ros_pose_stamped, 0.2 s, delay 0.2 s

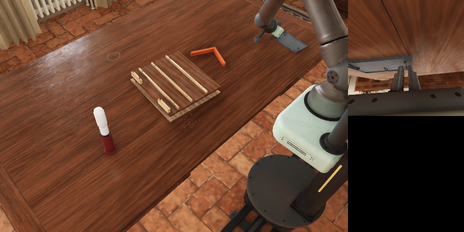R 473 -372 29, -13 -74 -66, 99 -17 0, 8. Base. Camera -113 934 963, 47 -43 -77, -68 -73 0
pose: {position: {x: 0.4728, y: -0.3722, z: 0.0290}, orientation: {x: 0.695, y: 0.589, z: -0.316, w: 0.264}}
gripper: {position: 0.0082}
base: {forward: 0.0000, left: 0.0000, turn_left: 0.000}

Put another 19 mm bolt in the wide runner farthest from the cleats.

pose: {position: {x: 0.4727, y: -0.3737, z: 0.0210}, orientation: {x: 0.695, y: 0.589, z: -0.316, w: 0.264}}
gripper: {position: 0.0091}
base: {forward: 0.0000, left: 0.0002, turn_left: 0.000}
